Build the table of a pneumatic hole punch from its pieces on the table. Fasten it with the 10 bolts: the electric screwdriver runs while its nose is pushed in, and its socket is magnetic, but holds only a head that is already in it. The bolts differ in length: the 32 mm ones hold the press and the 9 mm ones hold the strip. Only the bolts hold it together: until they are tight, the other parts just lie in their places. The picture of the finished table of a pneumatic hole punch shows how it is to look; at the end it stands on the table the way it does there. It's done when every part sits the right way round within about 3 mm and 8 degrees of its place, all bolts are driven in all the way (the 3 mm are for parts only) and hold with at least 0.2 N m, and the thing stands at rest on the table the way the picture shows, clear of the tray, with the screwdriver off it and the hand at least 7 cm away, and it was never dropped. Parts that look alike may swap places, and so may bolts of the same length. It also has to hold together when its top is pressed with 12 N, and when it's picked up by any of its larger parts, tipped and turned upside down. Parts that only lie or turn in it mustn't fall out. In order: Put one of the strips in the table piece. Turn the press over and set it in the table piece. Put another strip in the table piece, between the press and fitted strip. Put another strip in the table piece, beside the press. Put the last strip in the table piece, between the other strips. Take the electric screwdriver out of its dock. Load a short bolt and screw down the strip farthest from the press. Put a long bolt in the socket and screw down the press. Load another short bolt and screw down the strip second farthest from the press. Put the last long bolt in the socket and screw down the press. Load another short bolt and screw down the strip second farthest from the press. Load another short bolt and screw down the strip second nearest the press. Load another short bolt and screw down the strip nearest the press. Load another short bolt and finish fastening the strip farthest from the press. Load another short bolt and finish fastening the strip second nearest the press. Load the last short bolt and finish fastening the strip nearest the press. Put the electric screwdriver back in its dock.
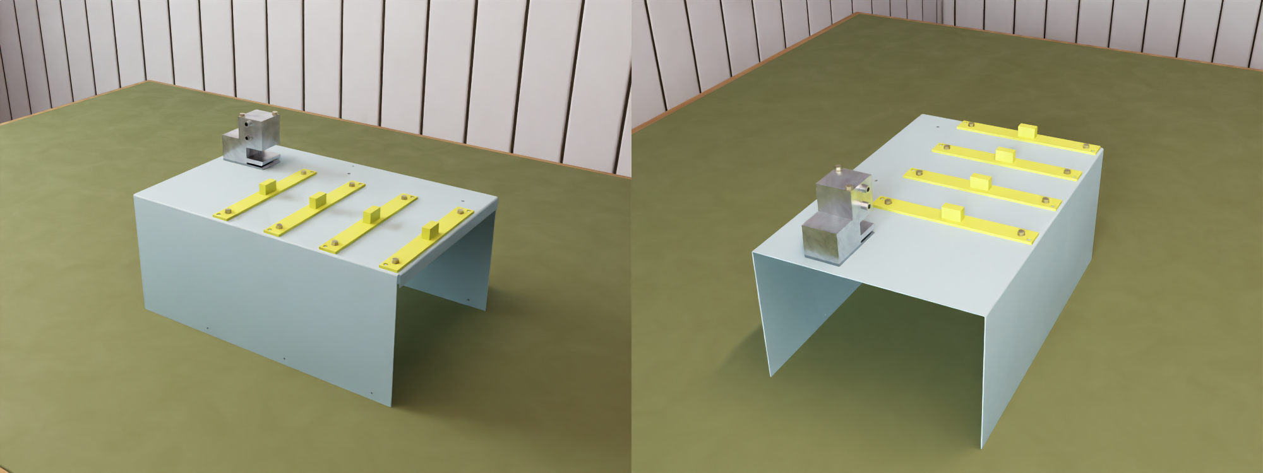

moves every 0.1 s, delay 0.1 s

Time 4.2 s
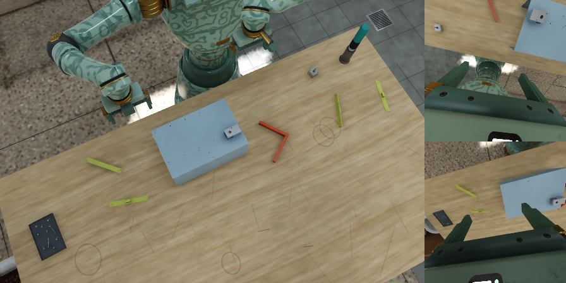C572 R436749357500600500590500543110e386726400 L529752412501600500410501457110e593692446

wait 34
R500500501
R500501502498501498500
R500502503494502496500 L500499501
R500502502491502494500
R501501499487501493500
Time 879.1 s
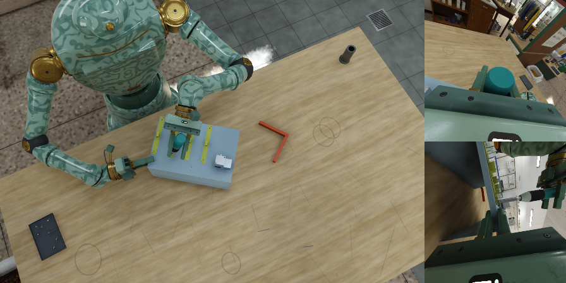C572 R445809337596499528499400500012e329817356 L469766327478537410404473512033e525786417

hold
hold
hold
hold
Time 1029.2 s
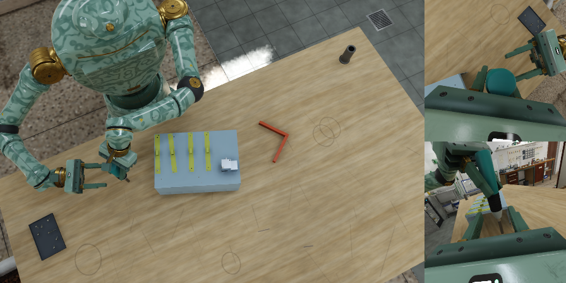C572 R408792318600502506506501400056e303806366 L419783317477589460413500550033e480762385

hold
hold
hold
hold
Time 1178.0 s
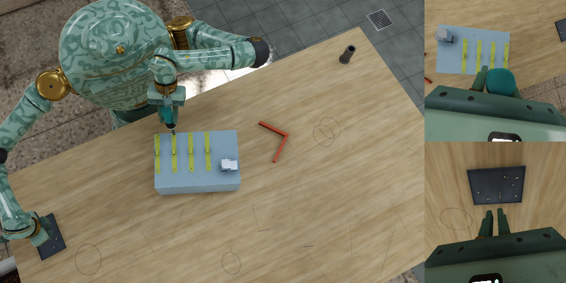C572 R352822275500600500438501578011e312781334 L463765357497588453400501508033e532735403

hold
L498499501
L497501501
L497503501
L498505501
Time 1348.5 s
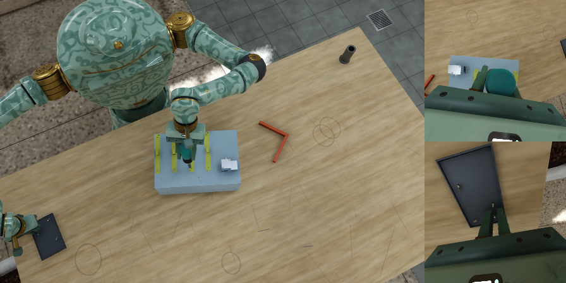C572 R331838276500600501413501451012e307754338 L478765326497588453400501508033e530746395

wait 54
R500499500
R500499499 L502499501
R501499497e502503498 L503500501
R503499493 L503503501
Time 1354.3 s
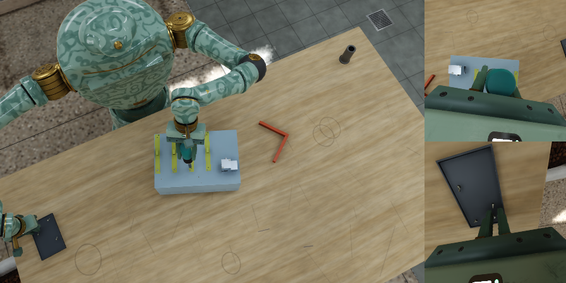C572 R331838276500600501413501451012e308755337 L479765326497588453400501509033e530746395

R505500490 L502505501
R506500490499501500500e508502492 L501504501
R505501492 L500503501
R503501495 L500501501
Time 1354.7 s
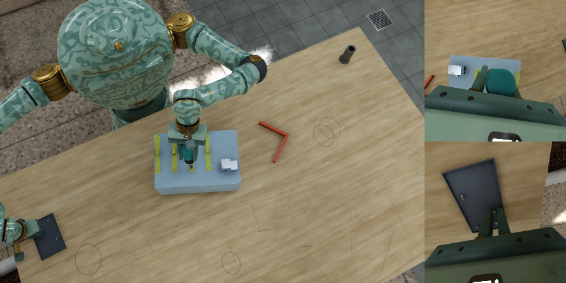C572 R334838271500600500412500452012e311755334 L479768326497588454400501509033e531748395

R501501498e501505499 L500500501
R500502500 L500500502
R499503501 L500500502
R500503501e499505500 L500501501
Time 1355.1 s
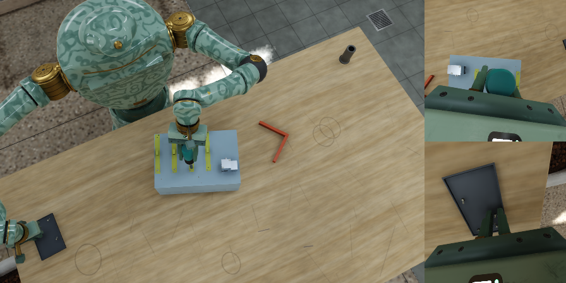C572 R334839271500600500412500452012e311757334 L479768326497588453400501509033e531748396

R500502500 L500501501
R499502501
R500501501500500500497e499505501
hold
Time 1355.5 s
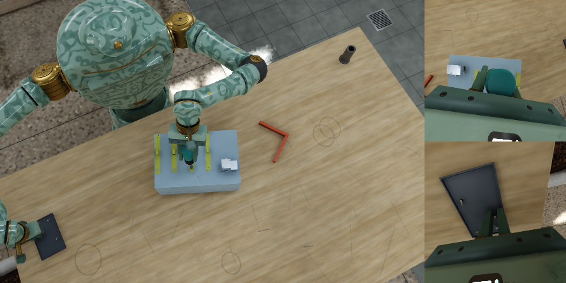C572 R334841271500600500412500452007e311759334 L479769326497588453400501509033e532749396

R500500501
hold
hold
R500499501
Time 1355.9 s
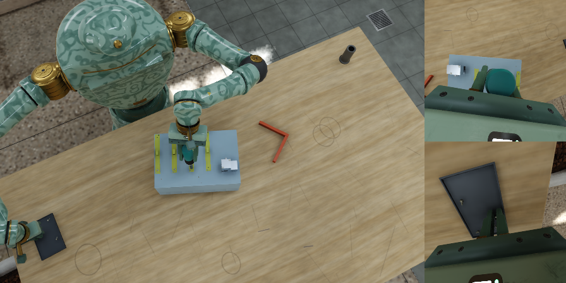C572 R334841271500600500412500452007e311759334 L479769326496588453400501509033e532749396

R500499501500500500503
R500499501500500500503
R500500501500500500503
R500499501500500500503
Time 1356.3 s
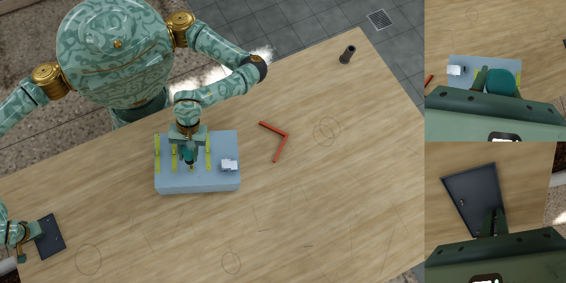C572 R334841271500600500412500452007e311759334 L479769326497588453400501509033e532749396

R500499501500500500503
R500499501500500500497
hold
hold
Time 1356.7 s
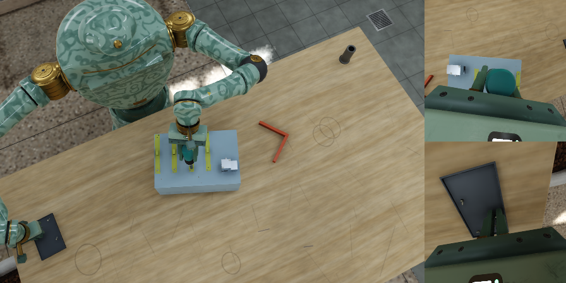C572 R334841271500600501412500452006e311759334 L479769326497588453400501509033e532749396

hold
R499499500500500500497
hold
hold
R500498500e498504501
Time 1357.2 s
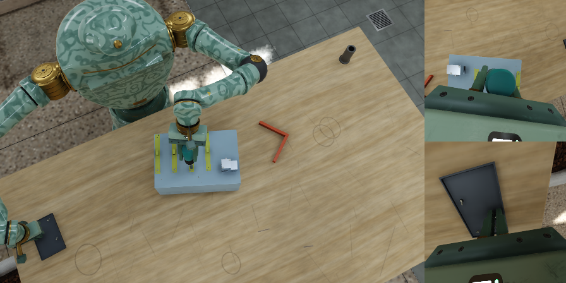C572 R334841271500600501412500452006e311759334 L479769326497588453400501509033e532749396

R501498497
R502499496
R502499497
R500501500499500500506
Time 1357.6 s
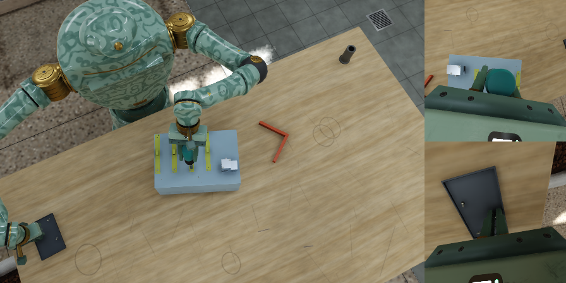C572 R335840269500600501412501452006e312760333 L479769326497588453400501509033e532749396

hold
hold
hold
hold
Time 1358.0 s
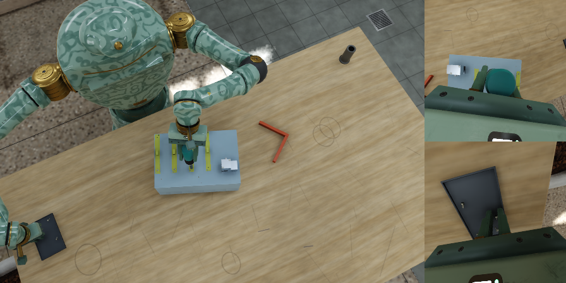C572 R335841269500600500412500452012e312760333 L479769326497588453400501509033e532749396

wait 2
R500498501
R500496501
R500493501
R499492503500503500500
R498493507500510500500
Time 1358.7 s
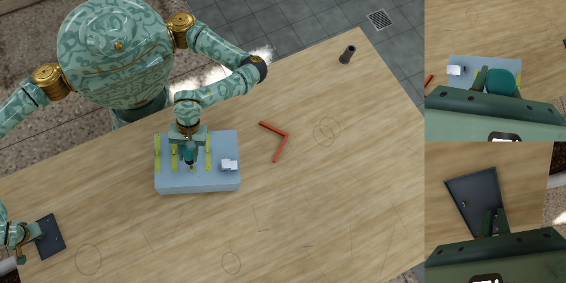C572 R335839270500600500412500453012e311760333 L479769326497588453400501509033e532749396

R497495511500516500500
R497497511500517500500
R497498509500515500500
R498498506500511499500
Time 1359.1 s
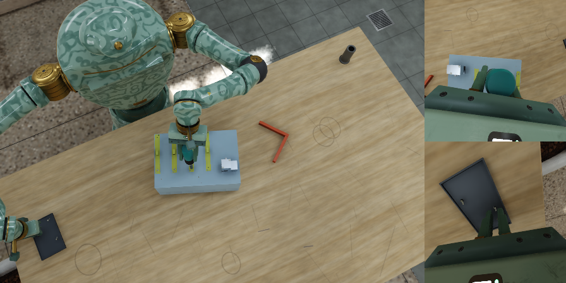C572 R333837274500600500404500473012e308760337 L479769326497588453400501509033e532749396

R498499504500507499500
hold
hold
R500499501
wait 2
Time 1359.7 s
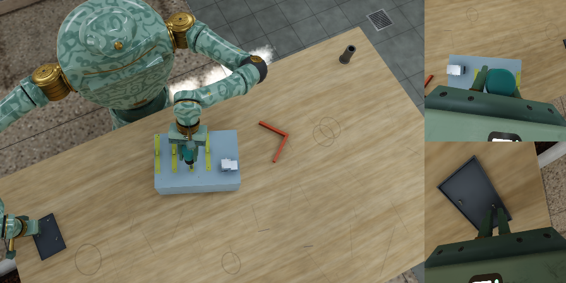C572 R333837275501600500402501482012e306760338 L479769326497588453400501509033e532749396

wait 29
R500500500500498500500 L500499501
R500501499500496500500 L499500501
R500502499500494500500 L499500501
R500503500500493500500 L500500501
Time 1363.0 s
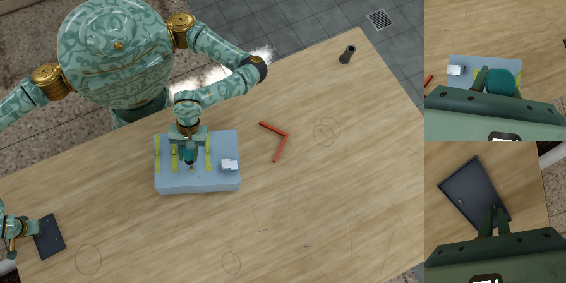C572 R333838275501600500403501478012e306760338 L479770326497588453400501509033e532749396

R500504501500494500500
R500504501
R500504500
R500503500
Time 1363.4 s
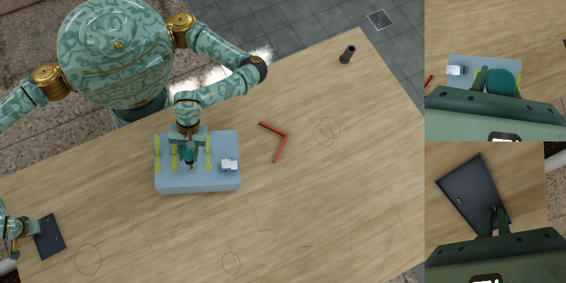C572 R333840274501600500404501471012e307761338 L479770326497588453400501509033e532750396

R500502501
R499501500
R499501500
hold
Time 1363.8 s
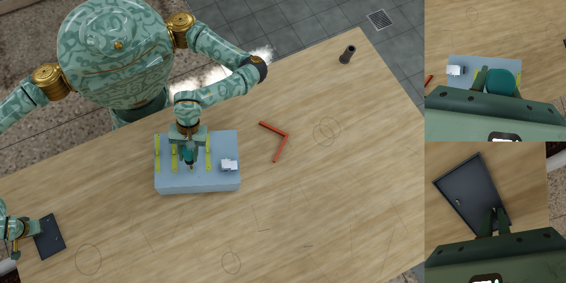C572 R333841274501600500404501471012e307761337 L479770326497588453400501509033e532750396

R500500501500500500496
hold
hold
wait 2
R500500501500500500494
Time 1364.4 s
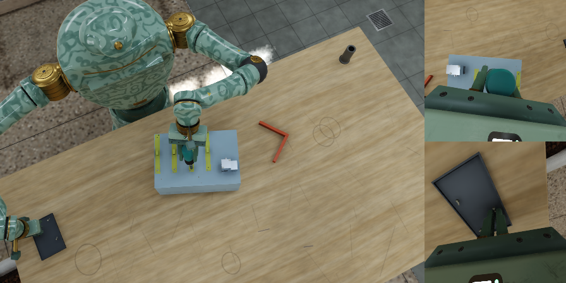C572 R333841274501600500404501471006e307761337 L479770326497588453400501509033e532750396

hold
hold
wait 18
R500498500
R500495500
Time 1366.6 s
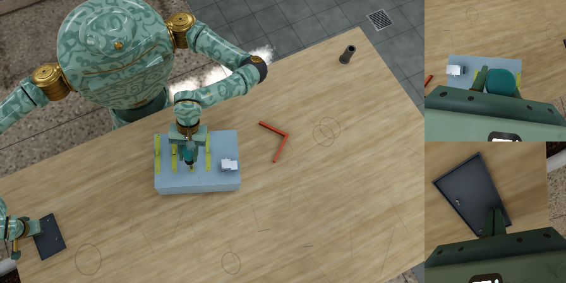C572 R333841274501600500404501471002e307761337 L479770326497588453400501509033e532750396

R505489501499499499500
R511483504499497497500
R522480508499494494500
R532479512498491490500
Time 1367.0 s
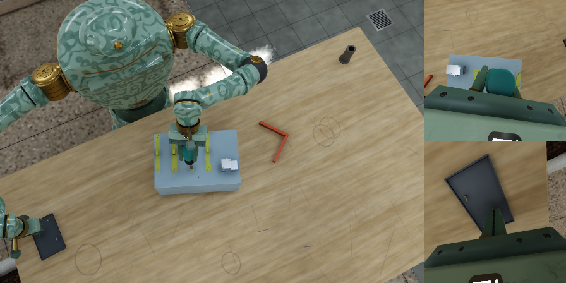C572 R336836275504600499405503468002e306760338 L479770326497588453400501509033e532750396

R541478514497489488500
R547479515496488486500
R550480515495487485500
R551480516494487484500
